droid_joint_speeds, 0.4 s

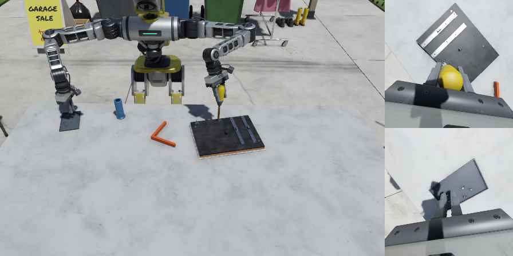R joints 73 77 -86 103 -97 79 -55, 393 -402 57, -1 0 -100, 99 -15 -1, 10. L joints 105 71 -104 116 -107 88 -89, 436 361 172, 26 26 -93, 70 -71 0, 37. Torso joints 354. Base. Camera 1570 227 978, -75 0 -66, -1 100 0

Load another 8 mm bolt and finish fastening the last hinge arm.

[-0.07, 0.02, 0.08, 0.04, -0.01, 0.02, 1.49, 0.91, 0.00, 0.00, 0.00, 0.00, 0.00, 0.00, 0.00, 0.75, 0.000, 0.000, 0.000, 0.000]
